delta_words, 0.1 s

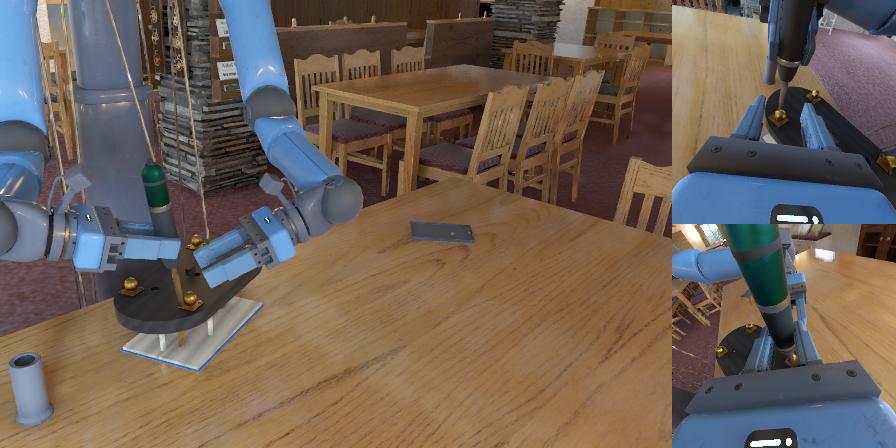R -226 357 778, 84 26 47, 47 8 -88, 30. L -175 409 810, -86 37 -36, -41 -6 91, 50. Base. Camera 573, 1 38 92, 100 -3 0

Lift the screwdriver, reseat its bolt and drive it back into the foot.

R left 1 up 2 tipleft 1 close 30 L right 0 tipaway 0 B500500500
